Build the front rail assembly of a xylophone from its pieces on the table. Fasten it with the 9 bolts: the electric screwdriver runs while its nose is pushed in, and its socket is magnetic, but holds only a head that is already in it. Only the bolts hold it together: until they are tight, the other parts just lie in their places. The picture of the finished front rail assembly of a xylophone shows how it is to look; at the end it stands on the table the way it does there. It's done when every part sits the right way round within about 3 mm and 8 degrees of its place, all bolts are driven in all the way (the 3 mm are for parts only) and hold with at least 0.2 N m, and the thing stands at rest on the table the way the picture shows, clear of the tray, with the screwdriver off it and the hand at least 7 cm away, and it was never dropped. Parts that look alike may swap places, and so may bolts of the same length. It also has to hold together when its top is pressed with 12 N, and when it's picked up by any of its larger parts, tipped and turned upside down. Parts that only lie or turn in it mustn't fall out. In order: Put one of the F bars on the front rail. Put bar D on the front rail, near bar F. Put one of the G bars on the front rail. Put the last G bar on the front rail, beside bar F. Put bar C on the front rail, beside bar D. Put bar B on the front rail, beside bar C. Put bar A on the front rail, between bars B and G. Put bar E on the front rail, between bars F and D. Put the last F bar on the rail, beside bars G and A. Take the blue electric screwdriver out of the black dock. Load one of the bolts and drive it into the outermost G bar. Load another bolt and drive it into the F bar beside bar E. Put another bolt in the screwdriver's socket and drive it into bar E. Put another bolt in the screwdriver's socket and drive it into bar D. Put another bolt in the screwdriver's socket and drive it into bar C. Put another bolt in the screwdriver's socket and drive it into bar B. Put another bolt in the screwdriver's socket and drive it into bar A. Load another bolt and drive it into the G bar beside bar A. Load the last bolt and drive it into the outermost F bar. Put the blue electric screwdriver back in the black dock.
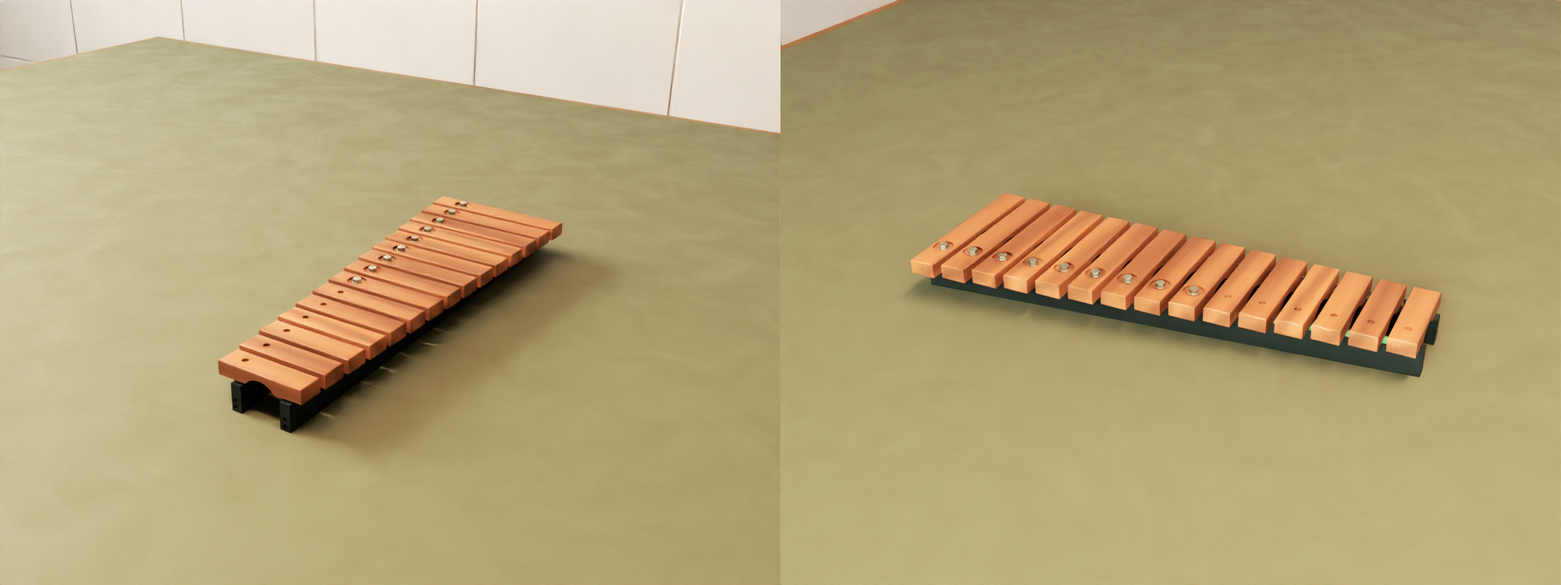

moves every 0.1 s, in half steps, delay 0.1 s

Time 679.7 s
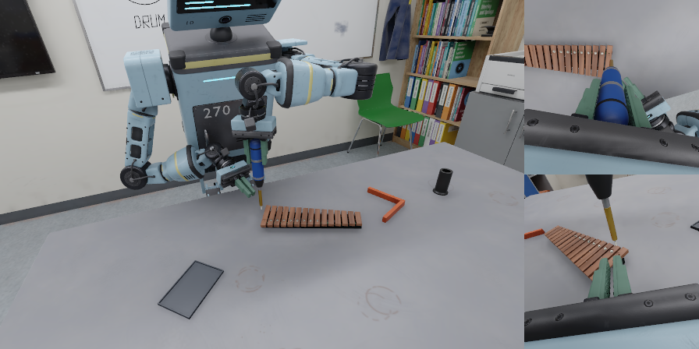C529 R484625440555543429421500439000e378619478 L491590425500600501404500529034e563542450

R511504508524500518500 L506524492
R507504507518500513500 L502518497
R504500505511500508500 L500510500
R503500502 L500504500
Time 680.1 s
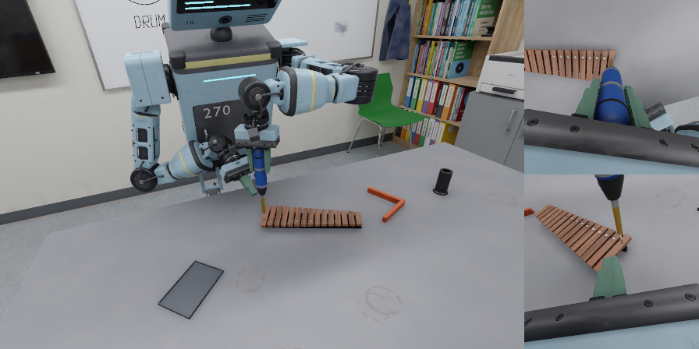C529 R485625442550558436421500438000e386621477 L492595424500600501404500529034e564544451

hold
hold
hold
hold
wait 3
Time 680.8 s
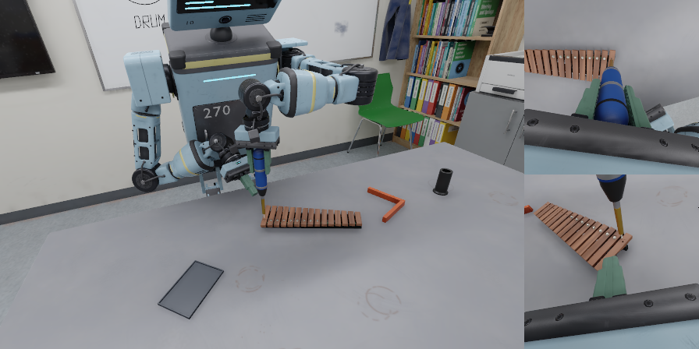C529 R486625442550559436421500439000e386621477 L492595424500600501404500529034e564545451

hold
hold
hold
hold
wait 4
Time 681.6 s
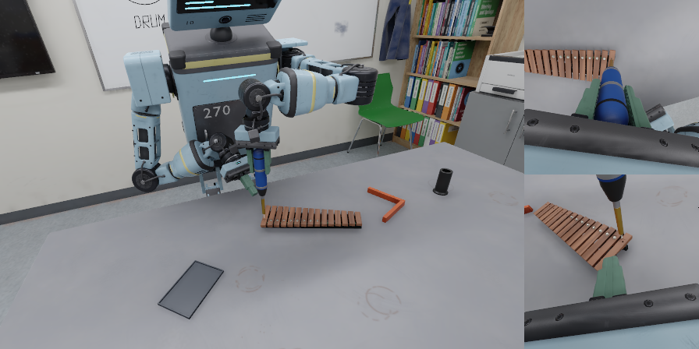C529 R486625442550559436421500439000e386621477 L492595424500600500404500529034e564545451

hold
hold
hold
hold
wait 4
